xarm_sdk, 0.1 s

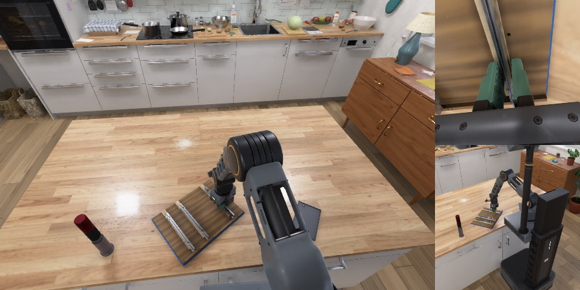R 512 105 32, 0 0 -100, 60 -80 -1, 14. Base. Camera 23 161 829, 73 -5 -68, -7 -100 0
arm.set_servo_cartesian([511.9, 105.0, 32.3, -179.7, 0.1, 37.1])
arm.set_gripper_position(128)
base.move(0.0, 0.0, 0.0)

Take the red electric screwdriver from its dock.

arm.set_servo_cartesian([510.6, 106.7, 49.3, -179.7, 0.0, 37.1])
